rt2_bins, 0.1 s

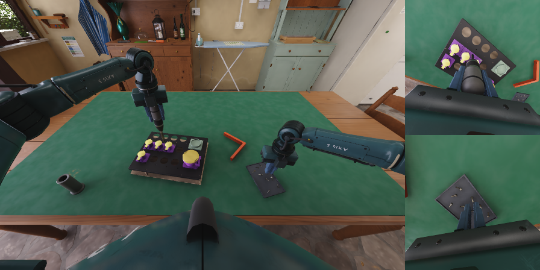R 416 -281 37, -6 1 -100, -16 -99 0, 8. L 552 184 209, 1 0 -100, 26 -97 1, 35. Base. Head 0 44. Camera 112 0 538, 72 0 -70, 0 -100 0

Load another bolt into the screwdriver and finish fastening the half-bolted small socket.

0 128 128 126 128 128 127 234 128 128 128 128 128 128 196 128 128 128 128 128
